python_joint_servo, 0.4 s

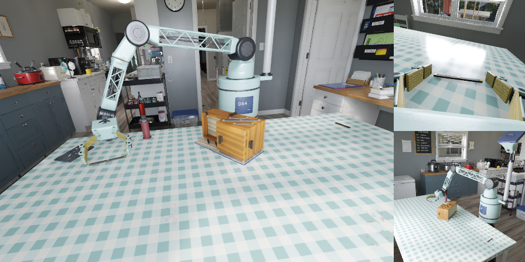R joints 75 76 78 82 73 27, 570 -776 24, 92 24 -31, 26 -97 0, 167. Torso joints 155. Base. Camera 1327 -423 430, -92 7 -39, 10 99 -6
arm.servo_j([1.311, 1.331, 1.358, 1.423, 1.283, 0.469])
arm.gripper.move(0.167)
torso.move(0.155)
base.move(0.000, 0.000, 0.000)

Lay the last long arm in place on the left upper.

arm.servo_j([1.289, 1.275, 1.295, 1.222, 1.244, 0.464])
arm.gripper.move(0.141)
